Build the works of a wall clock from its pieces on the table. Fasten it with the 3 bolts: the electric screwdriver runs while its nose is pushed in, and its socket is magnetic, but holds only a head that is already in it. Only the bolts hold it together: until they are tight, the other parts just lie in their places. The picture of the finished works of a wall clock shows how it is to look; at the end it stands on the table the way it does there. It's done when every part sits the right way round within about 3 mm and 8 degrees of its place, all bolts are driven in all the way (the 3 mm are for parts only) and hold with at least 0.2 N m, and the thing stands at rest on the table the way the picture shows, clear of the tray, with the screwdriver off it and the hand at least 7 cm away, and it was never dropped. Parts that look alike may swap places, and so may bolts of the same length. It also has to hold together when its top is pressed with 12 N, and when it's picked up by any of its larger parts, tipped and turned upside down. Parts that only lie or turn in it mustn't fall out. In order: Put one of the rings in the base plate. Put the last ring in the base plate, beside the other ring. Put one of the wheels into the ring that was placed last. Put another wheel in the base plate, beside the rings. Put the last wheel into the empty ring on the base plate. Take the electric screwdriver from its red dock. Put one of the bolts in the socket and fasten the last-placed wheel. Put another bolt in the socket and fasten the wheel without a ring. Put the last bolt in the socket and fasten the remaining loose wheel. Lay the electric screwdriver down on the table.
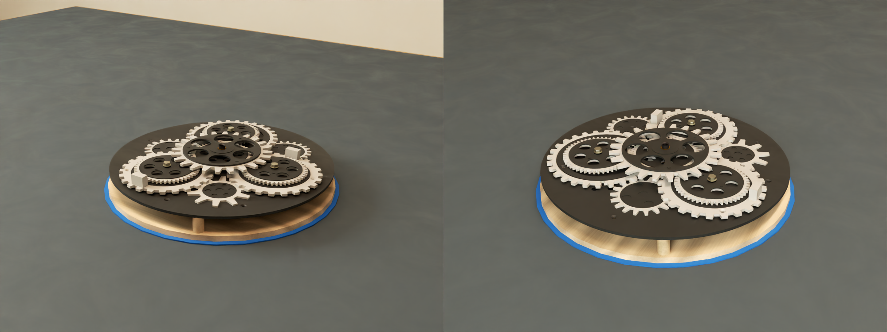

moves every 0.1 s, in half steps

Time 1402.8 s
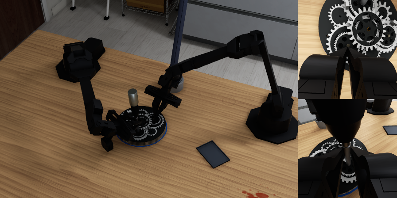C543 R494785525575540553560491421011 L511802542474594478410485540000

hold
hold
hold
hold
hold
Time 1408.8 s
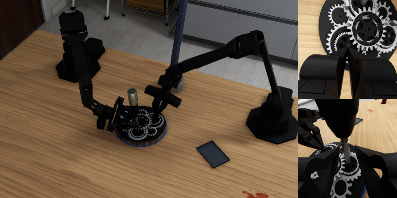C543 R491786520590540482479503402030 L511802542474594478410485540000

R492464496502578503500
R492464499502572503500
R490466503502560503500
R491466505501544502470
R494464502499528498500
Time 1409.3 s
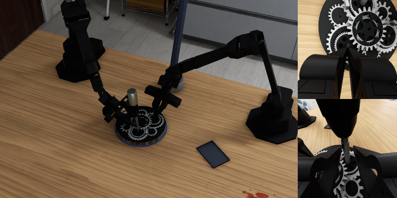C543 R489787520571546447438506422024 L511802542474594478410485540000

hold
R500460500
hold
hold
R500464497493500498500
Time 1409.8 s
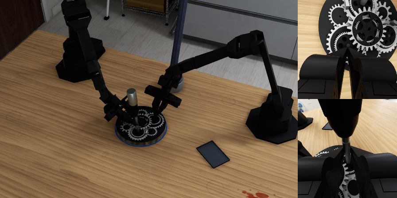C543 R489787521568547444434507425011 L511802542474594478410485540000

R502476493496496498500
R504482489496486498500
R508480488495470497500
R510480487493454495500
R513478490492442496500
